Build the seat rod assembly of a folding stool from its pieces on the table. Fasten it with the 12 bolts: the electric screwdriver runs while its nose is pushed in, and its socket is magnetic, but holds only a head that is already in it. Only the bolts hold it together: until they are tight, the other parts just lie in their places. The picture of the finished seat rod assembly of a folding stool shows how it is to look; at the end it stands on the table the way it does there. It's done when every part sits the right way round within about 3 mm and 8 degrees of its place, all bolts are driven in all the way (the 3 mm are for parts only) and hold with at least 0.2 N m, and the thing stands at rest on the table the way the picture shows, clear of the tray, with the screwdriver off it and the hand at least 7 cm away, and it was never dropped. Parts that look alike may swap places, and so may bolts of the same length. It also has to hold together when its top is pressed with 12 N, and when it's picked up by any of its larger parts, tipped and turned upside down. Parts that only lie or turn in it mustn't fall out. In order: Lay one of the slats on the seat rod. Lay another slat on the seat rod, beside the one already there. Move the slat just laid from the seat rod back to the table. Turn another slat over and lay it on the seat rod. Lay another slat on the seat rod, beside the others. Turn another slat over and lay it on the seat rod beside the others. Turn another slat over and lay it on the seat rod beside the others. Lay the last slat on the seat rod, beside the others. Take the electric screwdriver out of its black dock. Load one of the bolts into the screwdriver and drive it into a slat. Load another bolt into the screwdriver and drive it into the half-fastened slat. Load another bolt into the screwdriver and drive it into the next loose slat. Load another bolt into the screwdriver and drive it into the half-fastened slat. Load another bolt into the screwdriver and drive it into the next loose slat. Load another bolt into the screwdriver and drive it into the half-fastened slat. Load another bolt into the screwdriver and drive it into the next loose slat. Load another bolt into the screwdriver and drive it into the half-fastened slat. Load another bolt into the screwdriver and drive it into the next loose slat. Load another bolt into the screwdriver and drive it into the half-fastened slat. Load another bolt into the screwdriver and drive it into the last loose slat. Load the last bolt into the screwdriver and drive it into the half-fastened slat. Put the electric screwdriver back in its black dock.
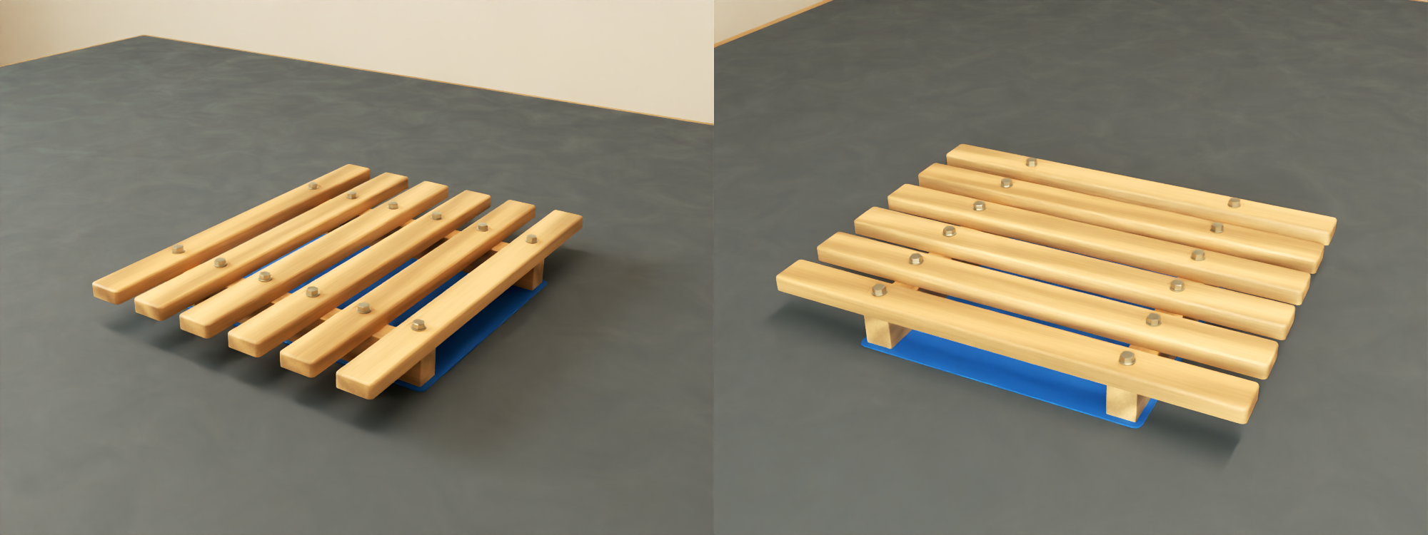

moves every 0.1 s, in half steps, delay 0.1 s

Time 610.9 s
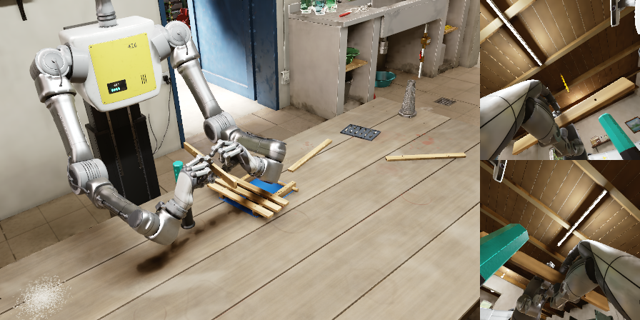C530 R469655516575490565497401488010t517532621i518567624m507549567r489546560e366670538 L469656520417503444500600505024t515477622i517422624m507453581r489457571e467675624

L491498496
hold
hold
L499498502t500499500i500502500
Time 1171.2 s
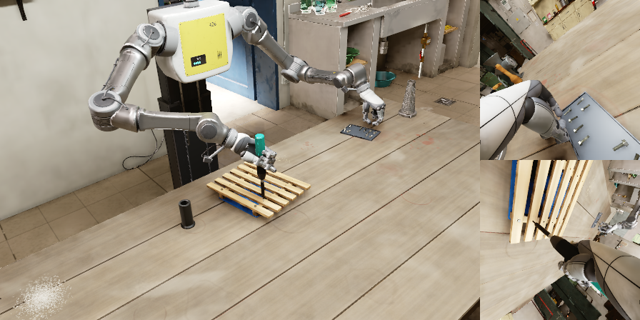C530 R514670530569537438545546577000t525581621i525581597m506548580r488546577e384626565 L632708676499600501432498573000t518461622i519438624m507453580r489457571e554668758

hold
hold
hold
hold
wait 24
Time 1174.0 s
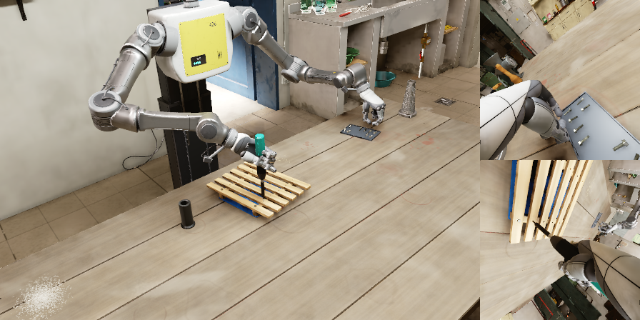C530 R514670530569537438545546577000t525581621i525581597m506548580r488546577e384626565 L632708676499600501432498573000t518461622i519438624m507453580r489457571e554668758

hold
hold
hold
hold
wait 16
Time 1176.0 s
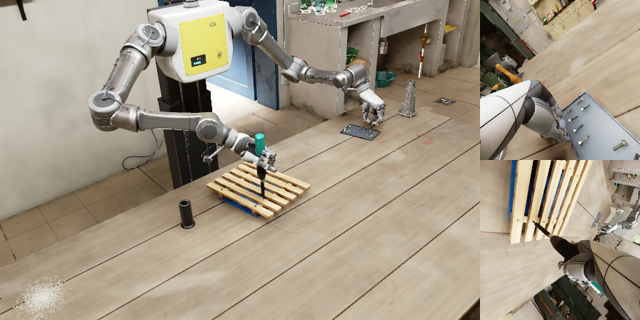C530 R514670530569537438545546577000t525581621i525581597m506548580r488546577e384626565 L632708676499600501432498573000t518461622i519438624m507453580r489457571e554668758

hold
hold
hold
hold
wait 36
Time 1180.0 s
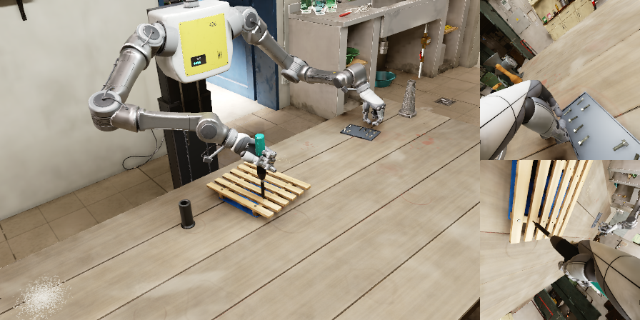C530 R514670530569537438545546577000t525581621i525581597m506548580r488546577e384626565 L632708676499600501432498573000t518461622i519438624m507453580r489457571e554668758

hold
hold
hold
hold
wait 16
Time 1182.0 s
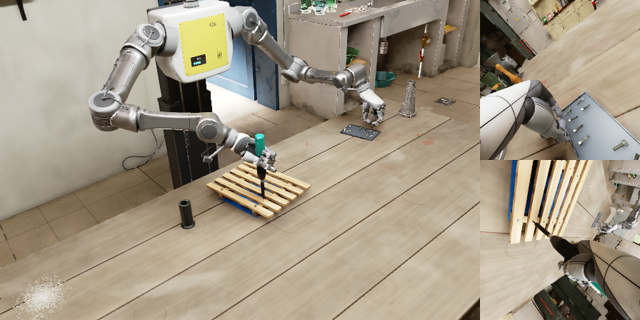C530 R514670530569537438545546577000t525581621i525581597m506548580r488546577e384626565 L632708676499600501432498573000t518461622i519438624m507453580r489457571e554668758

R498498503500500500500
R498502506497500501500
R497502508
R497502505
R498502503500500500500
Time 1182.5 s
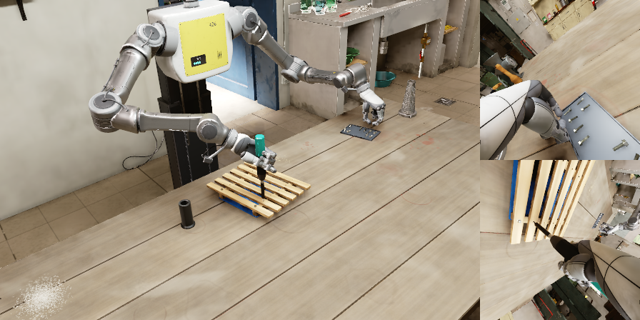C530 R513670531569536437545547576000t525581621i525581597m506548580r488546577e384628565 L632708676499600501432498573000t518461622i519438624m507453580r489457571e554668758

R498504503
R499504502
R499506502
R499506502
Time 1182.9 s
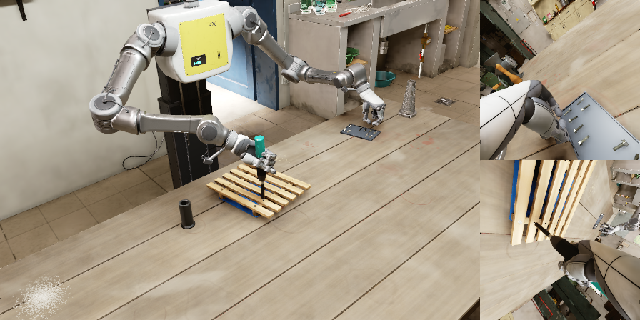C530 R513672531569536437545548576000t525581621i525581597m506548580r488546577e384629566 L632708676499600501432498573000t518461622i519438624m507453580r489457571e554668758

R499508502
hold
R498506499
hold
